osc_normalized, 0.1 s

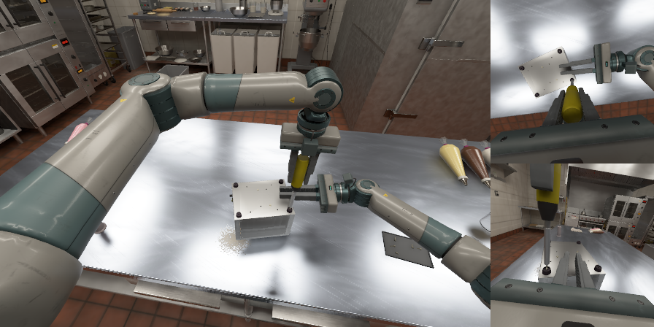R 611 -47 178, -1 99 -17, 100 0 -1, 15. L 558 -74 313, 0 0 -100, 1 -100 0, 32. Camera 139 11 755, 71 11 -69, 15 -99 0

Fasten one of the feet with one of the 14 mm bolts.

[0.000, 0.000, 0.000, 0.000, 0.000, 0.000, 0.76, 0.000, 0.000, -0.003, 0.000, 0.000, 0.000, 0.65]
